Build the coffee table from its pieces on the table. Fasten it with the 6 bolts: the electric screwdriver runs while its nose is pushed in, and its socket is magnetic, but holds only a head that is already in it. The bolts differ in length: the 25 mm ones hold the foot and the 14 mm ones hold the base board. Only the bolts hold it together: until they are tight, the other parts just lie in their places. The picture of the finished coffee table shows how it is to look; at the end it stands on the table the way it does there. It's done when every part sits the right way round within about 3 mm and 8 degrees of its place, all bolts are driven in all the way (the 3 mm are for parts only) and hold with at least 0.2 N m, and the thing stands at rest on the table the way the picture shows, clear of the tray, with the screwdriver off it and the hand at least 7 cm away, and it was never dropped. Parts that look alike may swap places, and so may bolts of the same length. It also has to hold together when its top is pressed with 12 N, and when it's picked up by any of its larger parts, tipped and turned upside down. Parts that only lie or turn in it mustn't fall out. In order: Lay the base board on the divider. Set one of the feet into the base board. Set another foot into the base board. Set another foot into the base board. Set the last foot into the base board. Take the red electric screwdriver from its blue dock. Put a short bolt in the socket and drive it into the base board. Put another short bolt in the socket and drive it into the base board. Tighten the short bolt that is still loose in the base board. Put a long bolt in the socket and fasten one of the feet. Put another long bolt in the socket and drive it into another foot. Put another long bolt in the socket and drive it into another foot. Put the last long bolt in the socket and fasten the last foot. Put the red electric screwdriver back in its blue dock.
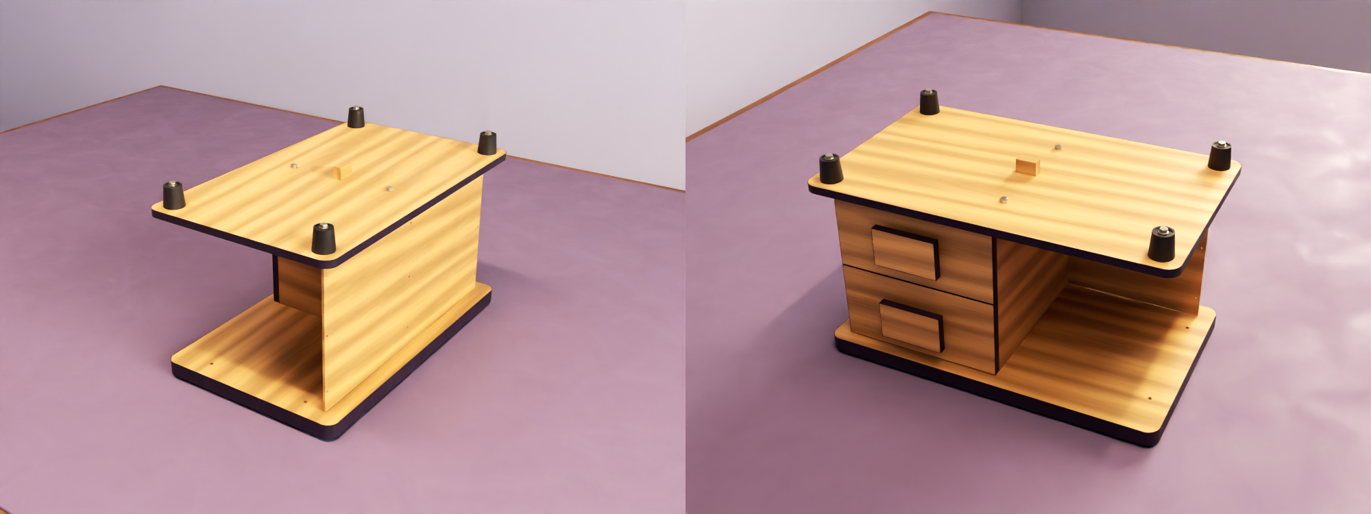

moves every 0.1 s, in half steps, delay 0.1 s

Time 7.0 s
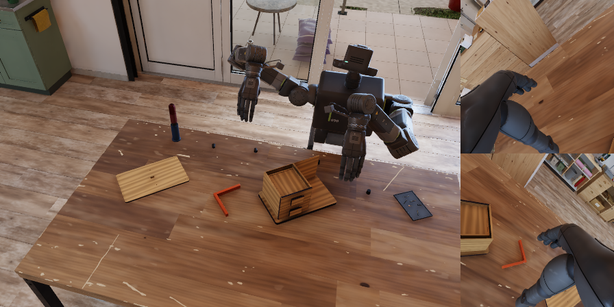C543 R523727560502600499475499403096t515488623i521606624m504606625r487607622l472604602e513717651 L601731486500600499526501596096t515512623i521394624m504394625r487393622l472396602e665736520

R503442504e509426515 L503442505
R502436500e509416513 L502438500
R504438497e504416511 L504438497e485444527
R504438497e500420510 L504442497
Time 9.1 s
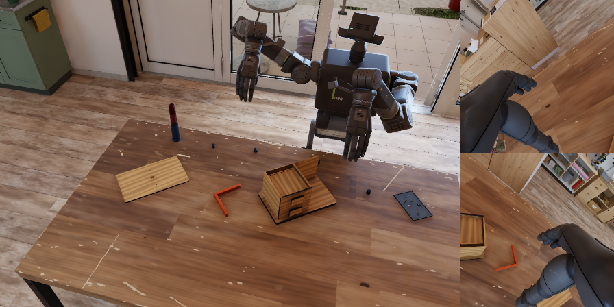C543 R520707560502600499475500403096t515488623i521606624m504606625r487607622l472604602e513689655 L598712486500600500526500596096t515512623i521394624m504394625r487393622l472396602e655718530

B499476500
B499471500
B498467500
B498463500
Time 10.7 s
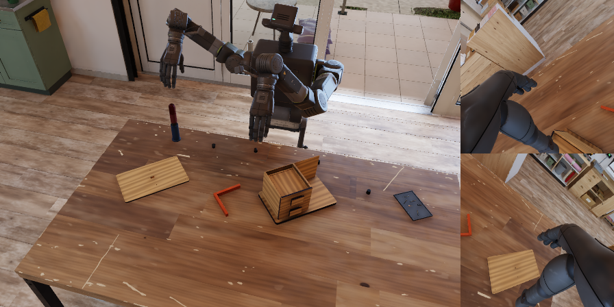C543 R440707585503600499475500403096t515488623i521606624m504606625r487607622l472604602e434689680 L517711511500600500526500596096t515512623i521394624m504394625r487393622l472396602e576718555

B497439500
B497441500
B498442500
B498444500
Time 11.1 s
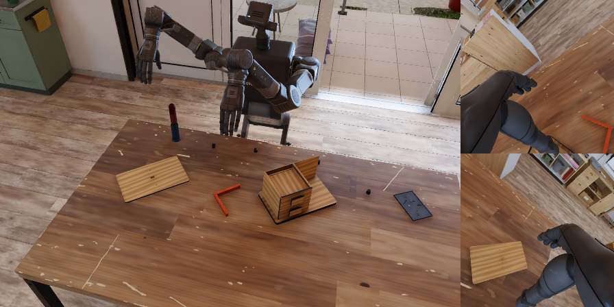C543 R412707594503600499475500403096t515488623i521606624m504606625r487607622l472604602e409689687 L490711520500600500526500596096t515512623i521394624m504394625r487393622l472396602e551718563

B497446500
B498450500
B498453500
B498456500
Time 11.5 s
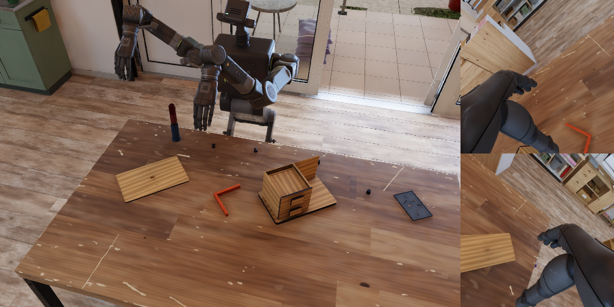C543 R393707600503600499475500403096t515488623i521606624m504606625r487607622l472604602e388689694 L471711526500600500526500596096t515512623i521394624m504394625r487393622l472396602e529718569

B498459501
B499463500
B499468500
B499472500
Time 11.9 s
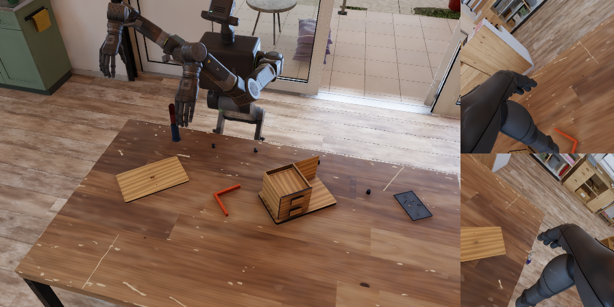C543 R376707605503600499475500403096t515488623i521606624m504606625r487607622l472604602e372689699 L454711531500600500526500596096t515512623i521394624m504394625r487393622l472396602e514719574

B499477500
B499482500
B499487500
B500491500
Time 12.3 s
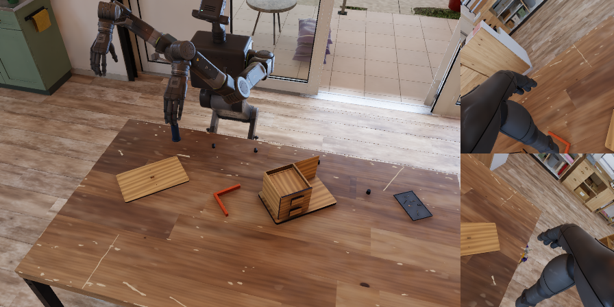C543 R370707607503600499475500403096t515488623i521606624m504606625r487607622l472604602e364689701 L448711533500600500526500596096t515512623i521394624m504394625r487393622l472396602e506719577

hold
hold
hold
hold
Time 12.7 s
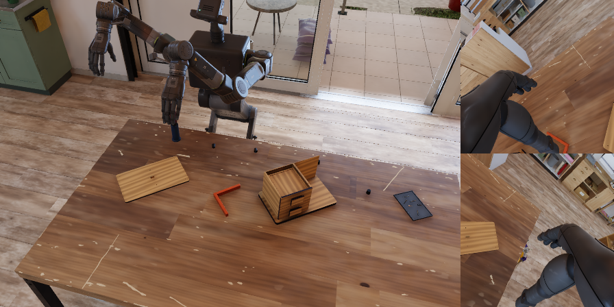C543 R369707607503600499475500403096t515488623i521606624m504606625r487607622l472604602e363689702 L447711533500600500526500596096t515512623i521394624m504394625r487393622l472396602e505719577

hold
hold
hold
hold
